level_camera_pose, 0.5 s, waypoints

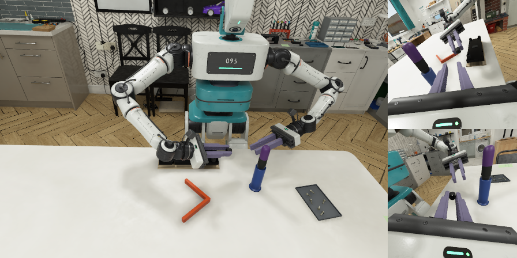R 154 601 698, 89 28 35, 27 30 -92, 19. L 273 600 710, -89 27 -36, -31 19 93, 27. Base. Camera 718, 2 58 81, 100 -4 0
R539650425589528535527530408019 L568650428411527464469519593027 B500500500

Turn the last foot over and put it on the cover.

R535652431571564528484554418000 L589655420431567473501538592020
